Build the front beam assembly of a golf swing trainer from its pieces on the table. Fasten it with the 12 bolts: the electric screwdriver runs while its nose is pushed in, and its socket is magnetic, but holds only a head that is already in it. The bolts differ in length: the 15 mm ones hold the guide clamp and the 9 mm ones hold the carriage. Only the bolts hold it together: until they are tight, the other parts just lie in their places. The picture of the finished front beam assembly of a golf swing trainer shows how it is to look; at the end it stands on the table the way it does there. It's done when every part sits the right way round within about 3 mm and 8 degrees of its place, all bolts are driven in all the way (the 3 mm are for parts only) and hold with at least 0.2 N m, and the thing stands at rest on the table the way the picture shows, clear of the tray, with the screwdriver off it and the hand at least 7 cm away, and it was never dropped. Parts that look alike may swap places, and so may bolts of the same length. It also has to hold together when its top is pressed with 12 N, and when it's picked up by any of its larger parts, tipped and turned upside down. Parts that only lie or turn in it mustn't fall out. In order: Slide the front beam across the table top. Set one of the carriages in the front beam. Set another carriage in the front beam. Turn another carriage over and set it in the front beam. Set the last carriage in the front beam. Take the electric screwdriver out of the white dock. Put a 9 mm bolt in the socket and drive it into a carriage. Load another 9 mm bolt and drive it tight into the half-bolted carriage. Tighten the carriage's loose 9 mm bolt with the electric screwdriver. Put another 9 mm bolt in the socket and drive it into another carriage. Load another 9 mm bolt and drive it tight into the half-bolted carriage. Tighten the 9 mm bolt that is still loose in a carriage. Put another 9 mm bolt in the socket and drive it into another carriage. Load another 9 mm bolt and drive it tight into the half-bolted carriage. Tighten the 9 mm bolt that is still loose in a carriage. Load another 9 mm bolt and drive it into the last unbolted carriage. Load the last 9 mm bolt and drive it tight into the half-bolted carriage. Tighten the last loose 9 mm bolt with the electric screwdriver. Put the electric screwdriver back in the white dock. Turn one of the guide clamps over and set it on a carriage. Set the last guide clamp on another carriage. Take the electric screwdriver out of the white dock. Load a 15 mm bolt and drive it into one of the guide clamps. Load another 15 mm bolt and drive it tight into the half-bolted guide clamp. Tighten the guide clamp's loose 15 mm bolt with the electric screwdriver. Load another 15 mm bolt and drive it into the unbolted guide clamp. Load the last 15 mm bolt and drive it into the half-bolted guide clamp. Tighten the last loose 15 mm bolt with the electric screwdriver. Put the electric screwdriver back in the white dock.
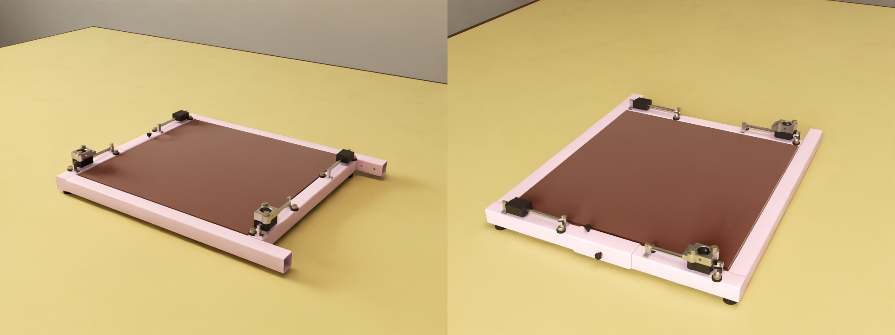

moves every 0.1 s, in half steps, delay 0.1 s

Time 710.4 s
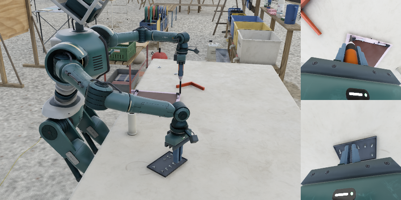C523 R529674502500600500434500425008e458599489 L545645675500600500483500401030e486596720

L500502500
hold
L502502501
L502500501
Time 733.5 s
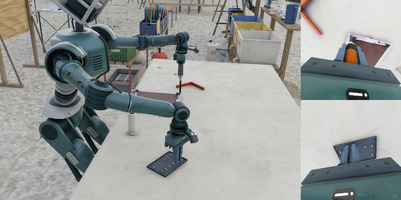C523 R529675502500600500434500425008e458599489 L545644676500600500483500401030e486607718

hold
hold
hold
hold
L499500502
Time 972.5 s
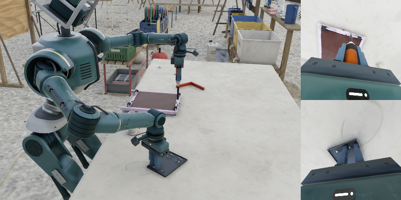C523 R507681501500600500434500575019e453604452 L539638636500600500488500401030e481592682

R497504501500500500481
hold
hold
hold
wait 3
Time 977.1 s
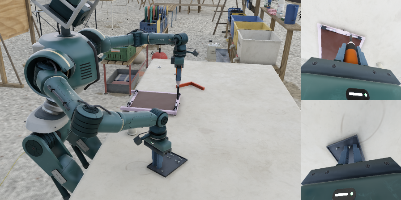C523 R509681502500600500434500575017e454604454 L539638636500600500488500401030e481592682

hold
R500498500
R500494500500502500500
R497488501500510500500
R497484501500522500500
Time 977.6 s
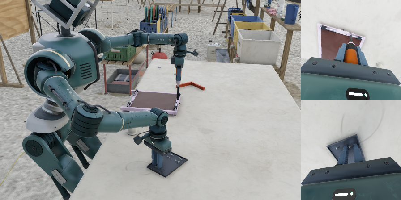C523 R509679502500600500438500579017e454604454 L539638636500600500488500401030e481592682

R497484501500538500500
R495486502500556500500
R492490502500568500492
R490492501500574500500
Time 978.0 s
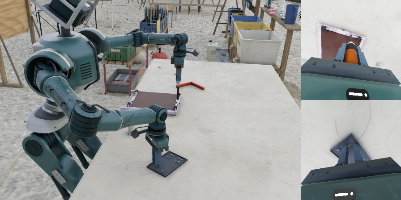C523 R508676502500600500470500595017e453604453 L539638636500600500488500401030e481592682

R490494501500576500500e496496495
R492494502500578500500
R494492503500576500500
R492494502500570500500
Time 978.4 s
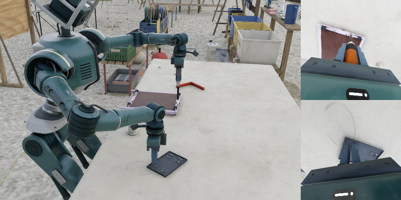C523 R507675503500600501526499597009e452604452 L539638636500600500488500401030e481593682

R492496502500558500500
R495496502500540500500
R498498499500522500500
R498500499500510500500
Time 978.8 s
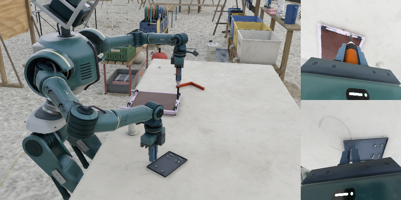C523 R506674503500600501555499584009e451604452 L539638636500600500488500401030e481593682

R500500500
hold
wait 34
R501502498
R503506499
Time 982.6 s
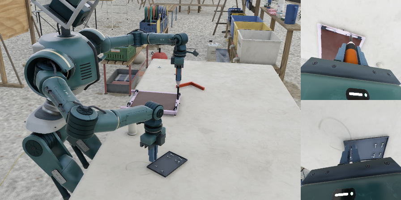C523 R506674503500600501556499583009e451605452 L539638636500600500488500401030e481593682

R503514499500502500500
R503518499
R503520499500502500500
R502520501
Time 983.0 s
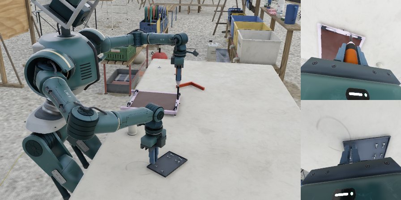C523 R506677502500600501557499582009e452606452 L539638636500600500488500401030e481593682

R500518500
R500514500
R501508498
R501504498
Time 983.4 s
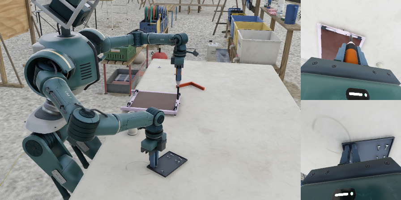C523 R507681502500600501557499582009e452607453 L539638636500600500488500401030e481593682

hold
R501502498500502500492
hold
R502502501500500500500
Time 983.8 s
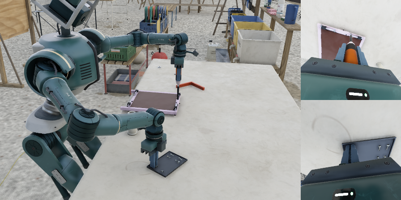C523 R507681502500600501558499582002e452607453 L539638636500600500488500401030e481593682

hold
hold
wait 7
L499496497
R500496500 L496490491
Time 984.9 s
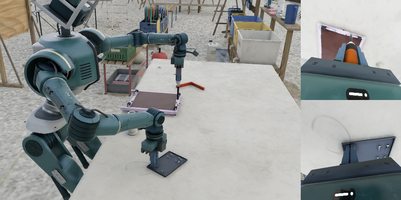C523 R507681502500600500557500582002e452607453 L539638636500600500488500401030e481593682

R499488502503496499500 L493480480
R499476506509486496500 L486466463
R499468511515476492500 L478452447
R497462514525462488500 L472438437
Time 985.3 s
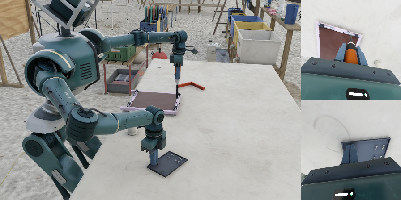C523 R507676503502600507549493587002e450606451 L536631629500600500488500401030e483591680

R496462520532450483500 L468434433
R495464522535444478500 L467438430500502500500e523460469
R494464524537442474500e454492475 L468448428e522450468
R492464527538440468500 L468462424e522450464
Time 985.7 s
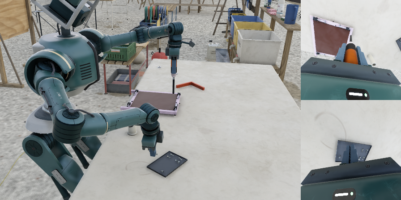C523 R505668508510594533509466594002e440604445 L529618614500600501487501401030e488583673

R494464528536442463500 L465476417
R492468527534446459500 L459490412499502502500
R489472528531450455500 L456500408
R486478531530454453500 L457502406e528486440
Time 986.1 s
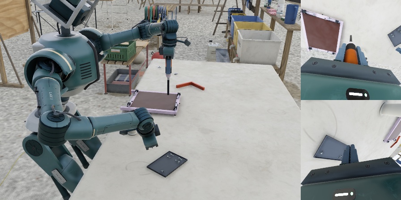C523 R503661514517578560460449577002e431605442 L521616595500600501486500401030e494578663

R483484532530456448500 L461502404
R484490534529458443500 L463498405500502500500
R483492536528462440500 L463498405
R482492538527466437500 L463498405
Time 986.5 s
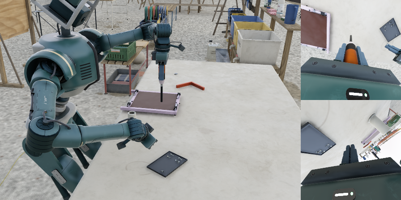C523 R500658522522555581422461548002e424611441 L512616574500600501485501401030e500575647

R483492536527470437500 L464498408
R485496533524476443500 L462498411498502499500
R487498527520482450500 L461500413
R490500518513488464500 L463498409
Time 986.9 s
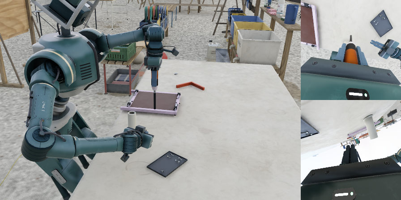C523 R496657528525530592405491529002e419620443 L504616555500600500485500401030e502573629

R494500511508492477500 L462498407500502500500
L463500409
L465506417
L477510438
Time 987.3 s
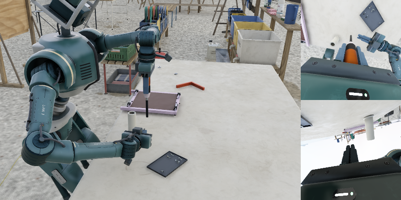C523 R495657530524524594403500525002e418623445 L496616536500600501484501401030e500572610

L487514457
L496518478
L502518492
L504512500
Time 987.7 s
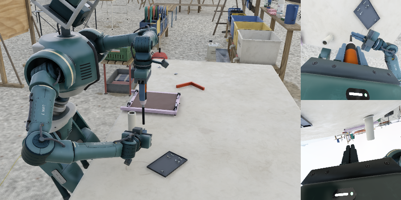C523 R495657530524524594403500525002e418623445 L495621530500600500484500401030e499574604

L502508501
hold
hold
hold
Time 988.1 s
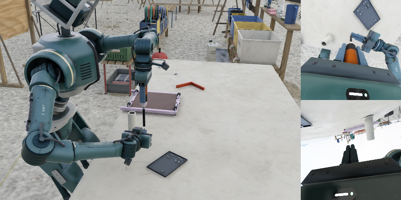C523 R495657530524524594403500525002e418623445 L495621530500600500484500401030e499574604

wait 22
L502504501
L502512501
L502510501
L502500501
L503496499500508500500
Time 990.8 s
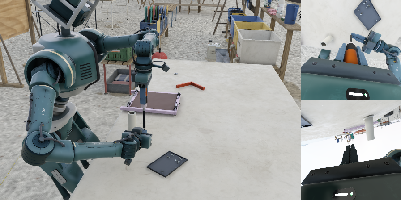C523 R495657530524524594403500525002e418623445 L495623530500600500484500401030e499575604

L503498499500522500500
L500502500500532500500
L499500502500534500500
L498498504500534500500
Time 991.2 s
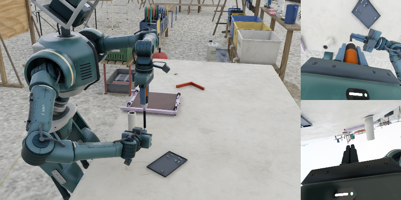C523 R495657530524524594403500525002e418623445 L496624530500600500467500405030e499576604

L496500503500534500500
L497500501500534500500
L499500497500534500500
L499500497500534500500
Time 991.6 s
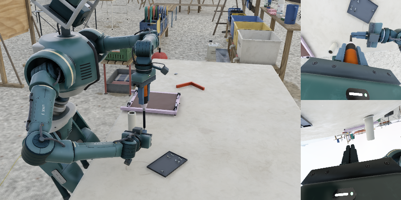C523 R495657530524524594403500525002e418623445 L495624530500600500445500417030e499577604

L501502498500534500500
L504500500500534500500
L504500502500534500500
L503500504500534500500
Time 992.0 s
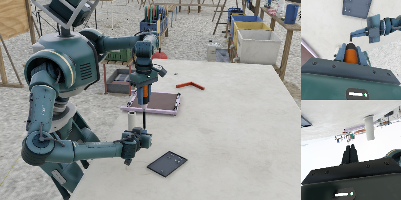C523 R495657530524524594403500525002e418623445 L496624530500600500425500434030e500577604

L501500503500534500500
L498500504500534500500
L496500503500534500500
L497500501500534500500
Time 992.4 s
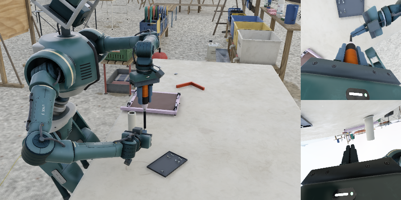C523 R495657530524524594403500525002e418623445 L496624531500600500411500455030e500578605

R500498500501500498500 L496500498500534500500
L499500497500526500500
hold
L503502499500488500500
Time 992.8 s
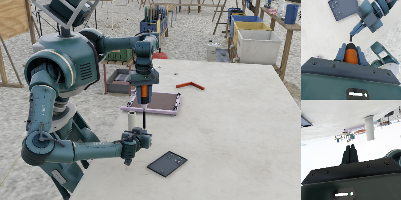C523 R495657530524524594403500525002e418623445 L496624530500600500403501475030e500578605

L500502500500460500500
L500500500500440500500
L500500500500434500500
L501500498500434500500
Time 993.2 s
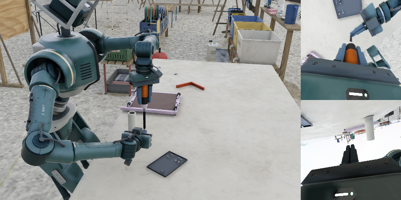C523 R495657530524524594403500525002e418623445 L496624530500600500416500446030e500578605

L499500497500434500500
L498500499500434500500
L498500499500434500500
L500502500500434500500
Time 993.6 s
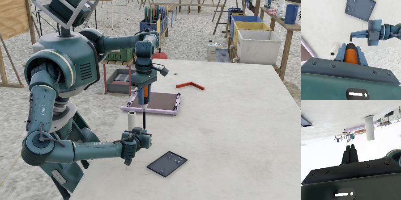C523 R495657530524524594403500525002e418623445 L495624530500600500451500413030e499576604

L501500498501434498500
L501500498501454498500
L500500500498488499500
L500500500498506499500
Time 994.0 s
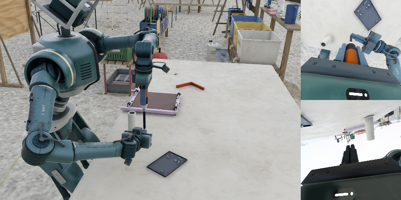C523 R495657530524524594403500525002e418623445 L495624530500600501487501401030e499575604

L500500500500506500500
hold
hold
hold
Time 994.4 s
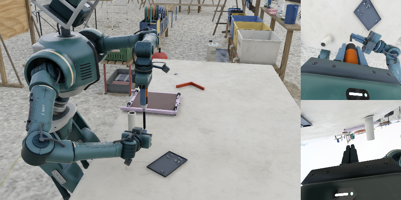C523 R495657530524524594403500525002e418623445 L495624530500600500484500401030e499575604

hold
hold
Le498484504
hold
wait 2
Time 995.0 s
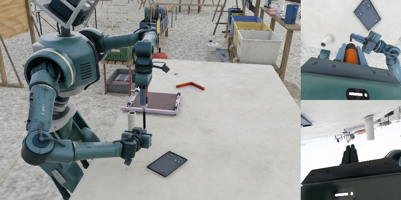C523 R495657530524524594403500525002e418623445 L495624530500600500484500401030e499573605

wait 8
L500500500500502500500
L499500502500512500500
L499500502500524500500
L499502502500532500500
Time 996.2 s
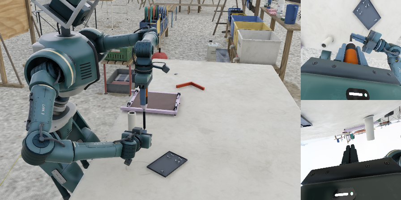C523 R495657530524524594403500525002e418623445 L495624530500600500475500403030e499574605

L497502501500536500500
L498500499500534500500
L499500497500534500500
L501500498500534500500
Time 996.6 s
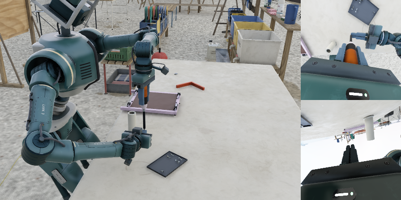C523 R495657530524524594403500525002e418623445 L495624530500600500451500413030e499574605

L504500502500534500500
L504500502500534500500
L503500504500534500500
L500500504501534498500
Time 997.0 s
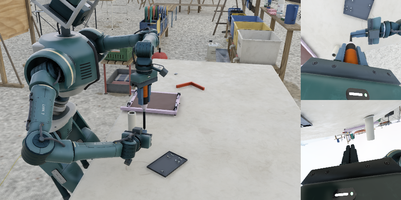C523 R495657530524524594403500525002e418623445 L496624530499600500431499428030e499575605

L498500504501534498500
L499500502501534498500
L497500501502534501500
R498500499 L498500499502534501500
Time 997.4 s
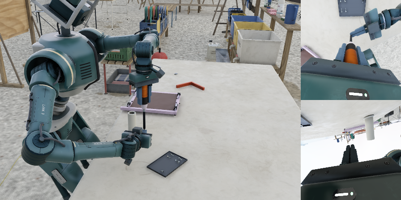C523 R495657530524524594403500525001e418623445 L495625530500600500415500448030e500576605

L499500497503534499500
L502500496500534500500
L504500497500532500500
L504500502500522500500
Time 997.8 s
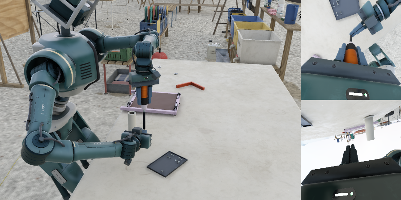C523 R495657530525524594403500525002e418623445 L496625530500600500404500471030e500577604

L501500503
L501500503499480497500
L499502502501450498500
L500500500501436498500
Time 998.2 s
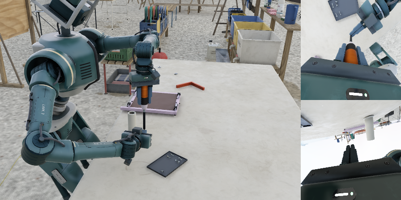C523 R495657530524524594403500525002e418623445 L496625530500600500409500459030e500577605

L500500500501434498500
L500500500501434498500
L500502500501434498500
L500500500501434498500
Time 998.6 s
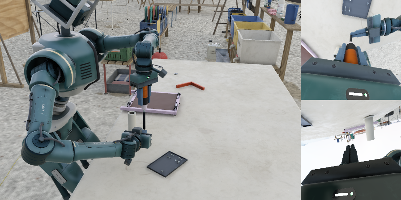C523 R495657530524524594403500525002e418623445 L495625530500600500439500421030e499575605

L501500498501434498500
L501500498501436498500
L501500498500436500500
hold
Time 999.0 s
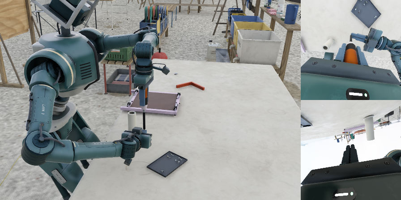C523 R495657530524524594403500525001e418623445 L495625530499600500483500401030e499574605

L500500500501496498500
L500500500501508498500
hold
hold
